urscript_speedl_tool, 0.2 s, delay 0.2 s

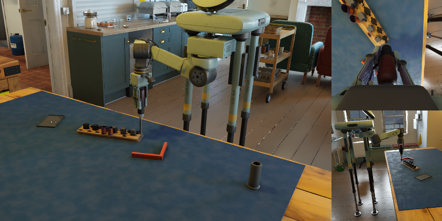R -101 535 1421, 0 100 -1, 74 1 67, 30. Base. Camera 707, 1 37 93, 100 -2 0

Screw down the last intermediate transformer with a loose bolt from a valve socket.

speedl(in_tool([0.000, 0.000, 0.000, 0.00, 0.00, 0.00]), a=5)
rq_move(254)
set_base([0.000, 0.000, 0.00])
